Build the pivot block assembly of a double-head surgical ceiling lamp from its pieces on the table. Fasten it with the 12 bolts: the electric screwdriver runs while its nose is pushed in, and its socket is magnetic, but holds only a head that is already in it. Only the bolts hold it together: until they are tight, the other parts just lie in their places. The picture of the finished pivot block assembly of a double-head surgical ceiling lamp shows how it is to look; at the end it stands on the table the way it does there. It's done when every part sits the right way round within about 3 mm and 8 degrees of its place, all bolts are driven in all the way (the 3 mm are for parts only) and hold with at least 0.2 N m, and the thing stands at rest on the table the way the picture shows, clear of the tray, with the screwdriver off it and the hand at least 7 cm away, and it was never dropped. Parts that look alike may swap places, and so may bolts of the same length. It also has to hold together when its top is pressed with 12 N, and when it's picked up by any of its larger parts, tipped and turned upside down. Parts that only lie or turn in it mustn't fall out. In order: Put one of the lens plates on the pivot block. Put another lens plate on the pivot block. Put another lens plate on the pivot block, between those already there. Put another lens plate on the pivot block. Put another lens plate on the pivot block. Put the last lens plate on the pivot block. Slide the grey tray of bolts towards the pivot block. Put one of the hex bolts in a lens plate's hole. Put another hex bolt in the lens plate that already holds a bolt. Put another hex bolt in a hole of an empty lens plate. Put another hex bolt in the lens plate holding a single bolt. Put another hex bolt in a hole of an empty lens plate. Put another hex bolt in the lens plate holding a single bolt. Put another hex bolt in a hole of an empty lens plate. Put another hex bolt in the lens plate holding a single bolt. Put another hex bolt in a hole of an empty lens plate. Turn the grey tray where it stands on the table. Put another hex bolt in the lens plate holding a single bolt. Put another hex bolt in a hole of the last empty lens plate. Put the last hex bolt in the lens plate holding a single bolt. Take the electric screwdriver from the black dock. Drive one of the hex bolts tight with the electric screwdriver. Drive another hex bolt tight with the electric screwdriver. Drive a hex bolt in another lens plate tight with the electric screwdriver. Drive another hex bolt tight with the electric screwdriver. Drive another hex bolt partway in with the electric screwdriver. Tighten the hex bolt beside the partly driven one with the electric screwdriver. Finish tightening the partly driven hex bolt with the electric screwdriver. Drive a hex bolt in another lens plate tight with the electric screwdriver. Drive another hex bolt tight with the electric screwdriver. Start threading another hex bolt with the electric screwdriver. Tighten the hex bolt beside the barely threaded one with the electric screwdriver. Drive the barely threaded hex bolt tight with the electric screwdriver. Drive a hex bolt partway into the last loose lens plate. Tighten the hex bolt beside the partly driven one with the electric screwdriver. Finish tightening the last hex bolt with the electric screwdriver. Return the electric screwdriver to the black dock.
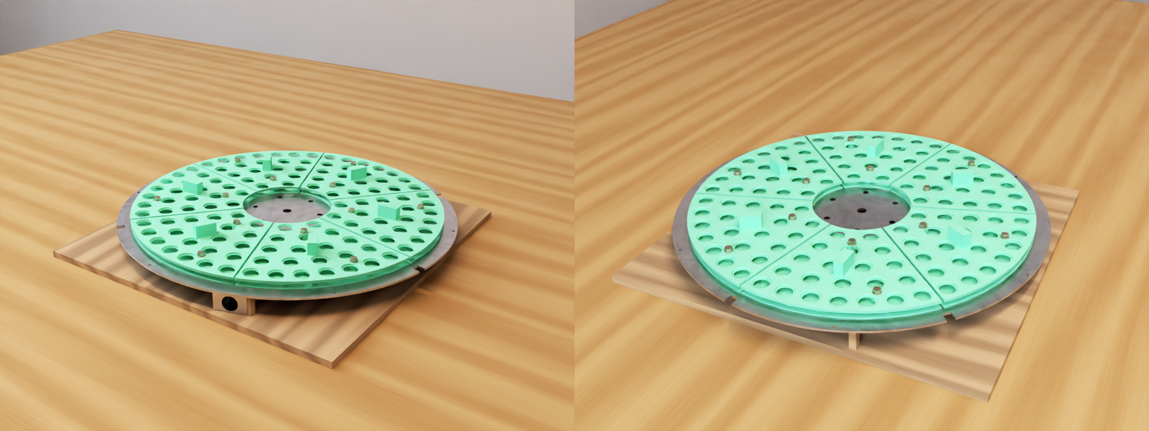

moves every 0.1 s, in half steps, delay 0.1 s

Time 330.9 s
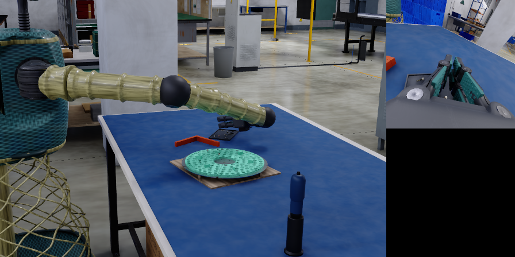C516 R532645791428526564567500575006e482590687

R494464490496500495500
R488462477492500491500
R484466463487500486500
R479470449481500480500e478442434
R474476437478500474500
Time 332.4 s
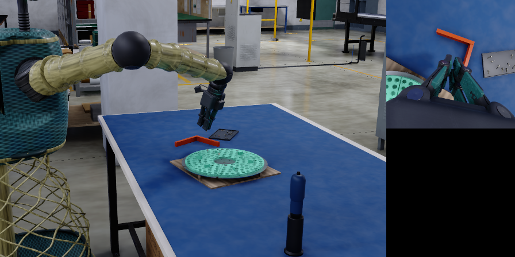C516 R509635735480596521569498572006e449547632

R464504406471502474500e439496437
R465504404475504479500
R467504400481504485500
R470502400485504489500e433550424
R473504403
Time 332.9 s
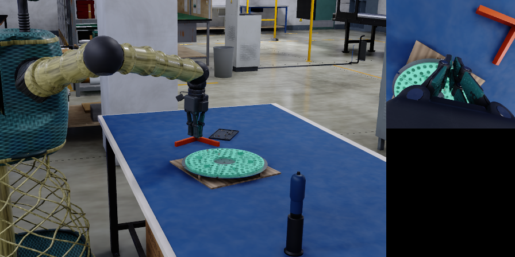C516 R500636709499600503571498570006e430554612

R476506410494502499500
R482510420496502500500
R483516433497504501500
R486520448
R490524462
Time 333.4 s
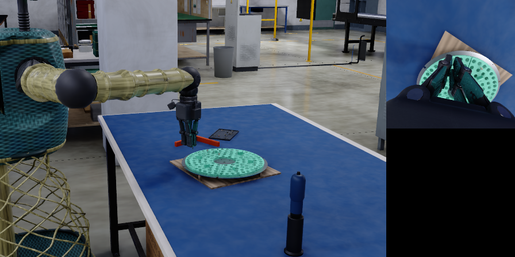C516 R495639689501600502572498569006e415574598

R494524478
R498524492
R498518499
R500514500
R500508500
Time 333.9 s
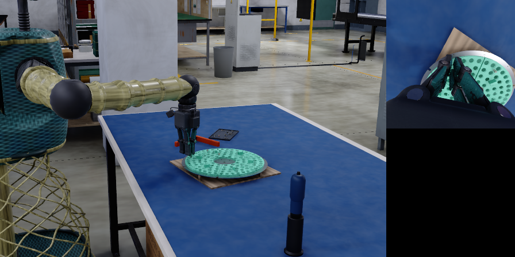C516 R494645686500600501573499569006e413578597

R499504502
hold
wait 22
R500500500
R498502499
R497504501
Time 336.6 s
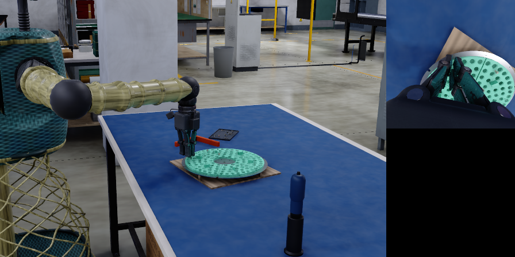C516 R494646686500600501573499569006e413578597

R497504501
R499504502
R499504502
R499504502
R499504502
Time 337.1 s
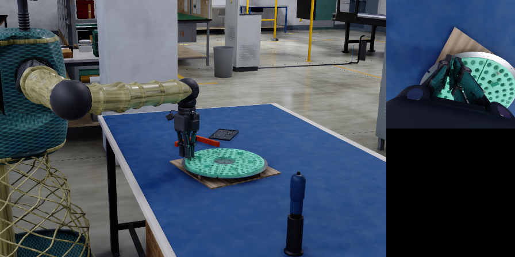C516 R494647686500600501573499569006e413578597

R499504502
R499504502
R499504502
hold
R499502502
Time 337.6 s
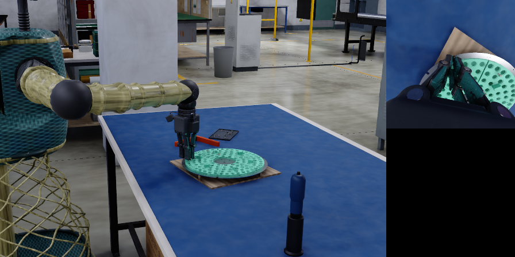C516 R494649686500600501573499569006e414578597

hold
hold
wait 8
R500500500500500500514
R500500500500500500507
hold
